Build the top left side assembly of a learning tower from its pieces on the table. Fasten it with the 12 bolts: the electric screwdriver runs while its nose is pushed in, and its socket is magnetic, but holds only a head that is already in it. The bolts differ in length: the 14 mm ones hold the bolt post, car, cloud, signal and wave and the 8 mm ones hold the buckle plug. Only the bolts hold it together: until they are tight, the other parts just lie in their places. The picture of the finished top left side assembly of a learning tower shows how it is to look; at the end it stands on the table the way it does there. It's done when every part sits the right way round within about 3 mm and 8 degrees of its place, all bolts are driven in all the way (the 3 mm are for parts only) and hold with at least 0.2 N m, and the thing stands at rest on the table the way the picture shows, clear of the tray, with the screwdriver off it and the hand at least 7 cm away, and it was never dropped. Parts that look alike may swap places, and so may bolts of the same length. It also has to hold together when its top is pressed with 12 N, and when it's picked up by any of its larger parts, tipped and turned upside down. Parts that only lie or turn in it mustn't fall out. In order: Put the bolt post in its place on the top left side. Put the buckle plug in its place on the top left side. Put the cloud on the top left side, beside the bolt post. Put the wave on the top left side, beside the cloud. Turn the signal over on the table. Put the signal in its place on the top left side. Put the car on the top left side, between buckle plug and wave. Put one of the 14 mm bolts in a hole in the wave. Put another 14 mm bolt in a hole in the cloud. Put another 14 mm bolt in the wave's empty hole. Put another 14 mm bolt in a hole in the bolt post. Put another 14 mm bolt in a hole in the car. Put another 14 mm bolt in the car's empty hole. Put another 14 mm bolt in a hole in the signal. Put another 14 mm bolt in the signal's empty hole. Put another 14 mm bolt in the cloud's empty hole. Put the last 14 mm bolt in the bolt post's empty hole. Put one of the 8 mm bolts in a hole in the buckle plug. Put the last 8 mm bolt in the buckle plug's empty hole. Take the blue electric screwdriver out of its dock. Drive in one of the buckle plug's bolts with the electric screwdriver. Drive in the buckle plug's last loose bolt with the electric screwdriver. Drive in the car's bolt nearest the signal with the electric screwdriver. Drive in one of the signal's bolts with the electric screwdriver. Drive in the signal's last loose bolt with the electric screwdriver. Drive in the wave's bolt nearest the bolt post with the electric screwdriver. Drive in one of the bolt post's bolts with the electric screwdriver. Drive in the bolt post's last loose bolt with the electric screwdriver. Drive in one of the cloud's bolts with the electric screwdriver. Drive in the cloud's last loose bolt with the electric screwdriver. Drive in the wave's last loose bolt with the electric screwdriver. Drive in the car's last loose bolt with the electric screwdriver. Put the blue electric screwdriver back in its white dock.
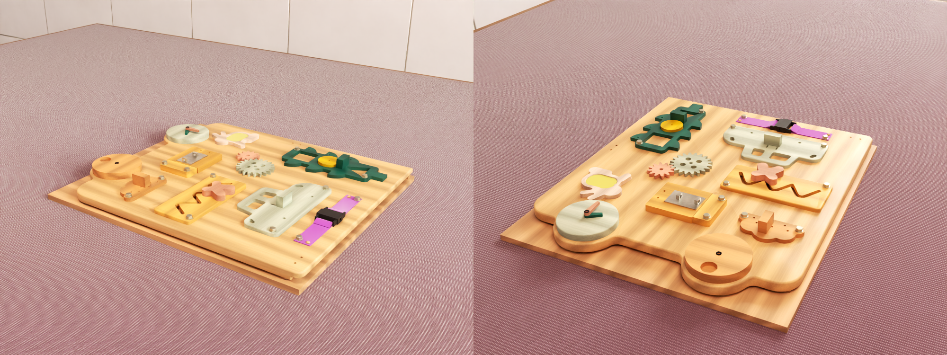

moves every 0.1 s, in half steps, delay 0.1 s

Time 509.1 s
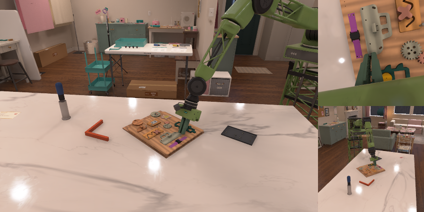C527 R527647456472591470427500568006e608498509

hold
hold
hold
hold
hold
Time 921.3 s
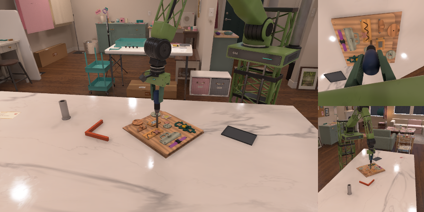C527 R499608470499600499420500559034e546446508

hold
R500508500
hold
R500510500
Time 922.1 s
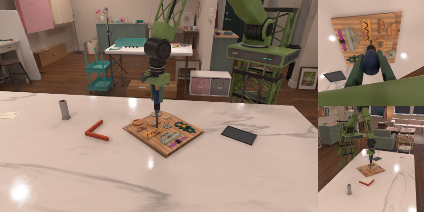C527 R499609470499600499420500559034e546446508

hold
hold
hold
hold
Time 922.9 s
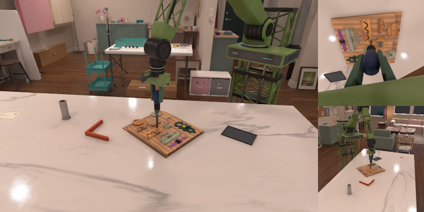C527 R499609470499600499420500559034e546446507

hold
hold
hold
hold
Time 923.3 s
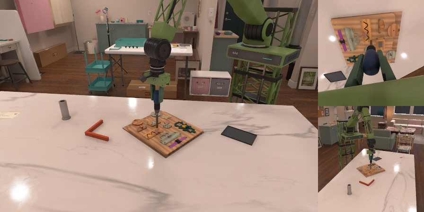C527 R499609470499600499420500560034e546446507

hold
hold
hold
hold
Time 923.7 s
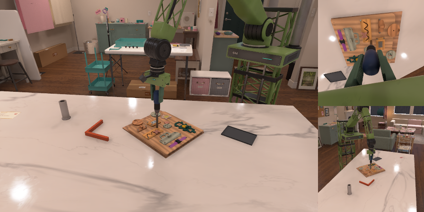C527 R499609470499600499420500560034e546446507

hold
hold
hold
hold
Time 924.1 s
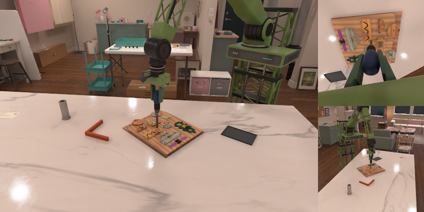C527 R499609470499600499420500560034e546446507

hold
R500506500
R500502500
R500492500
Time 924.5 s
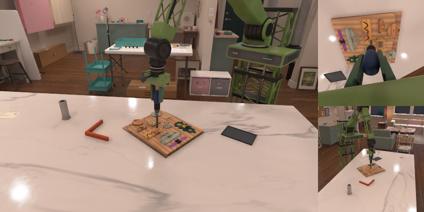C527 R499608470499600499420500559034e546446508

R500478500
R497468502
R489462505
R482470510
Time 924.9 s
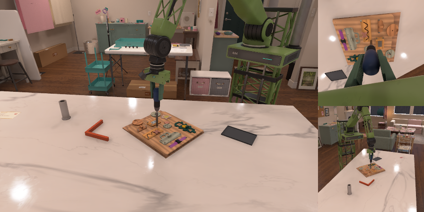C527 R499603470499600499420500559034e548442510

R477482513
R480490513
R483494511
R487496509
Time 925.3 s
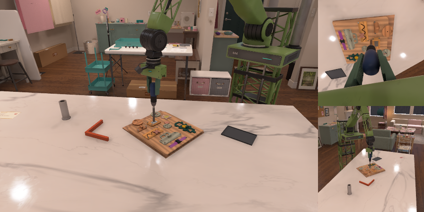C527 R494600473499600499420500559034e546441513

hold
R498498501
hold
hold
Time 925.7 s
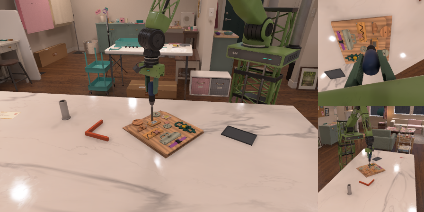C527 R493600474499600499420500560034e546441513

hold
hold
hold
hold
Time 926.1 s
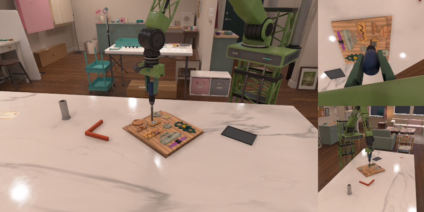C527 R493600474499600499420500560034e546441513

hold
hold
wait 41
R500504500
R498516501
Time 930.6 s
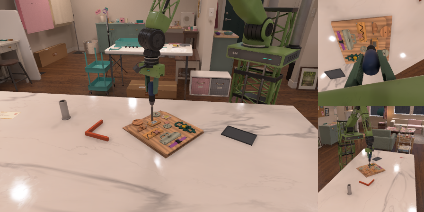C527 R493600474499600499420500560034e546441513

R497522499
R497520499
R500512500
R501508502
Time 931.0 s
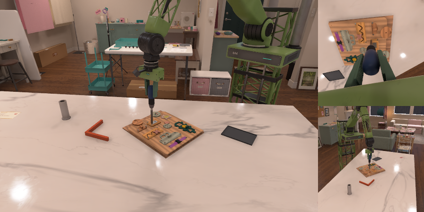C527 R492604474499600499420500560034e544444512

R500504500
R500504500
R500506500
R500510500
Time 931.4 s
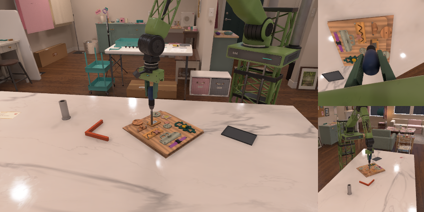C527 R492606474499600499420500559034e543445512

R500512500
hold
hold
hold
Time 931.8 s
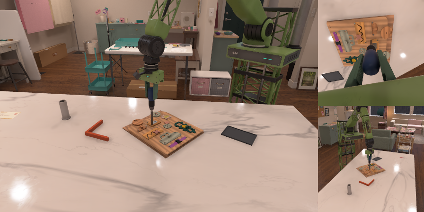C527 R492606474499600499420500559034e543446511

R500508500
hold
R500508500
hold
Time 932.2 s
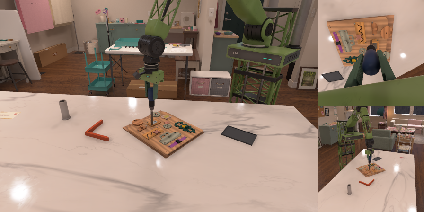C527 R492607474499600499420500559034e543446511

hold
R500508500
hold
R500508500
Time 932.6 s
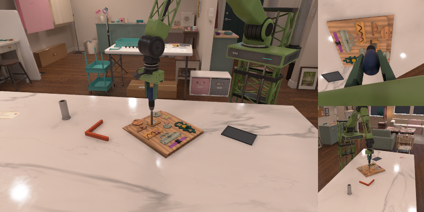C527 R492607474499600499420500559034e543446511

hold
R500508500
hold
R500508500
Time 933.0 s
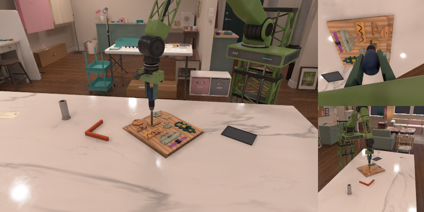C527 R492607474499600499420500559034e543446511

hold
R500510500
hold
R500508500
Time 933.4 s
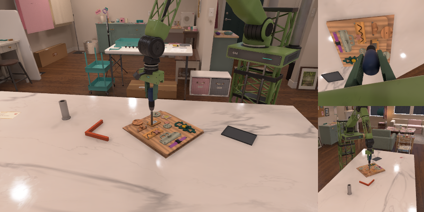C527 R492607474499600499420500559034e543446511

hold
hold
hold
hold
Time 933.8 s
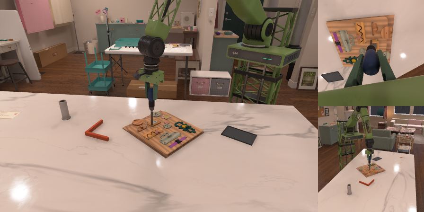C527 R492607474499600499420500559034e543446511

hold
hold
R500510500
hold
